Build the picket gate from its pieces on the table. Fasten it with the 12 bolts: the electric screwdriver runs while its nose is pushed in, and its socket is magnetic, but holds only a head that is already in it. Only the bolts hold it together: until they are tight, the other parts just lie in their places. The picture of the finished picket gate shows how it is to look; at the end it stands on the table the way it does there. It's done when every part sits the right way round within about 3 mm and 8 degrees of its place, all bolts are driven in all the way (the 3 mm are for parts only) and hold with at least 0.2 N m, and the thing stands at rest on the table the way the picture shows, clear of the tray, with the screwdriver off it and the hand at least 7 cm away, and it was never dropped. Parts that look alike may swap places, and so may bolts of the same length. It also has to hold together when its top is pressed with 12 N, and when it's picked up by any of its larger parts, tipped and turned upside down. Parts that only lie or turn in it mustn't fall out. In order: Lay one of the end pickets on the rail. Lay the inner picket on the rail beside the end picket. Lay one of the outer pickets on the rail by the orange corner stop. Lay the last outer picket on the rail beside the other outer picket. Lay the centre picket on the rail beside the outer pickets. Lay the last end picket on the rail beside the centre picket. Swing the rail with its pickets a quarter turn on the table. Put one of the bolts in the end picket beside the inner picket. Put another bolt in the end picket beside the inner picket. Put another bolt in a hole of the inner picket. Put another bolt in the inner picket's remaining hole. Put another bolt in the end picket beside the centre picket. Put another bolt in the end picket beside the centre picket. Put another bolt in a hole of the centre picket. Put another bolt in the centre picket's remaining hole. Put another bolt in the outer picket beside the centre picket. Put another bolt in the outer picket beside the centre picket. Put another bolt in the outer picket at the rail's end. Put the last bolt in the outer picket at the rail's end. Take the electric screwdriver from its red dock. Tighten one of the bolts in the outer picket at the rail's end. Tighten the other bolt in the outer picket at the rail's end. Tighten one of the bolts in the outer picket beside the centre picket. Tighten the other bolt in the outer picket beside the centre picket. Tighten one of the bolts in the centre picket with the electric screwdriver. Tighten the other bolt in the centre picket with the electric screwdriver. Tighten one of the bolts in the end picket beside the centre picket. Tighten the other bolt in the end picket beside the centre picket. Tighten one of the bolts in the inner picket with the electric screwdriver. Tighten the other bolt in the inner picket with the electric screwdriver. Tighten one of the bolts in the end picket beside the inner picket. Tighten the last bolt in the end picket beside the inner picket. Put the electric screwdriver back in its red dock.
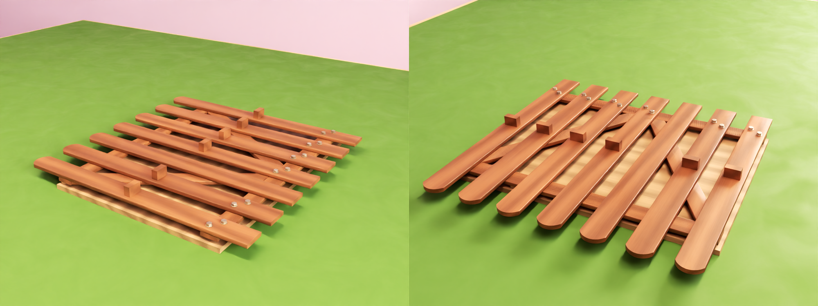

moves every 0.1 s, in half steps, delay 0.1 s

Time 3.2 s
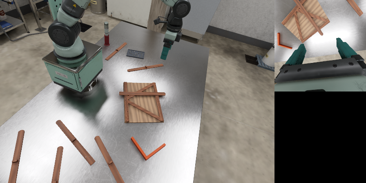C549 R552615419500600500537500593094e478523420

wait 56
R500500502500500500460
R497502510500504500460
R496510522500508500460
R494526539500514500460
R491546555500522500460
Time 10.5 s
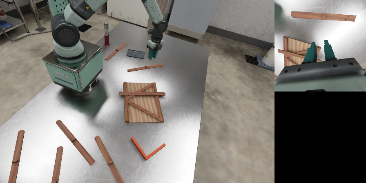C549 R544658465500600500583500555026e491540449

R488572559500522500500
R491566553500518498500
R496556541502514498500
R497542526502510500500
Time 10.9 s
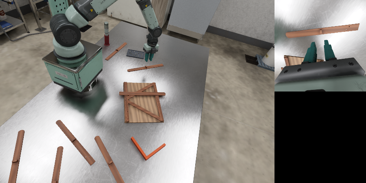C549 R542674478500600499591500541026e494551461

R499530510
R498518502
R500508500
hold
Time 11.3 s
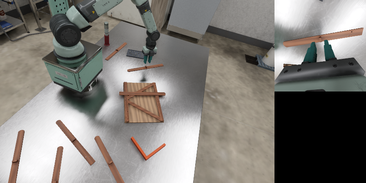C549 R541681481500600500593500537026e496556464

hold
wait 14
R500504500
R500510500
R500520500
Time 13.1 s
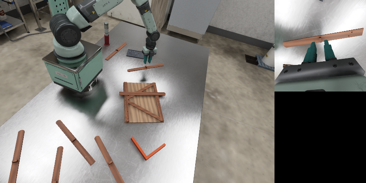C549 R541681481500600500593500537026e496556464

R500532498
R500540498
R500540500
R502530502
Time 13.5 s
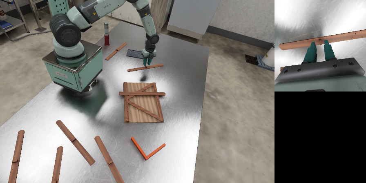C549 R541687481500600500593500537026e499561465

R502520500
R500510500
hold
hold
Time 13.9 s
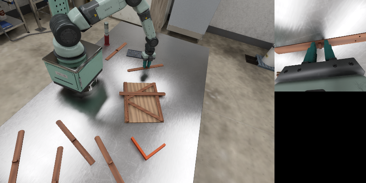C549 R541692481500600500593500537026e500565465

hold
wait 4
R500500500498500500474
hold
R500500500500500500500
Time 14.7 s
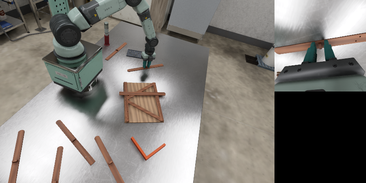C549 R541692481500600500593500537025e500565466

hold
hold
hold
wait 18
R500490500
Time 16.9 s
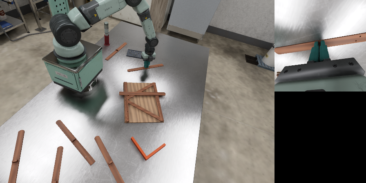C549 R541692481500600500593500537007e500565466

R500478500
R500466498500496500500
R497458494500490500500
R497462488500480500500
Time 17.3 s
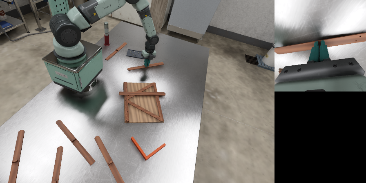C549 R541687481500600500592500539007e499562465

R496472482500470500500
R496480478500466500500
R494484477500464500500
R494488479500462500500
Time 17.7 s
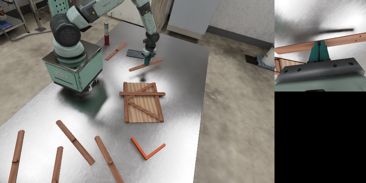C549 R540681477500600500582500557007e498555461

R494490477500462500500
R496490478500462500500
R498490478500462500500
R498492478500462500500
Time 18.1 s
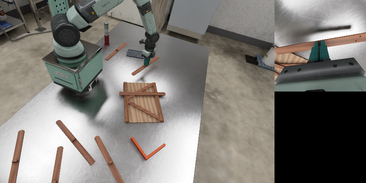C549 R539679473501600500563499578007e498552455

R496494476500462500500
R496494478500462500500
R498492478500462500500
R494494479500462500500
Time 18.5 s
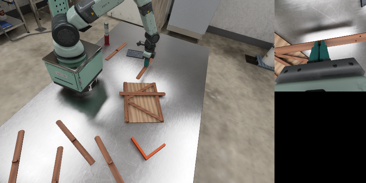C549 R539677468501600500539499592007e499550449

R494496477498462500500
R494496479500462500500
R494494479500464500500
R496494478500462500500
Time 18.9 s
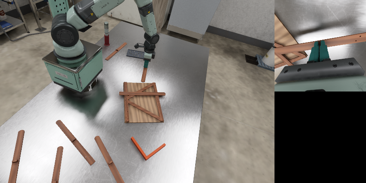C549 R537676463501600500512500599007e500548444

R496496480500462500500
R496498478500462500500
R494498479500462500500
R494496479500464502500
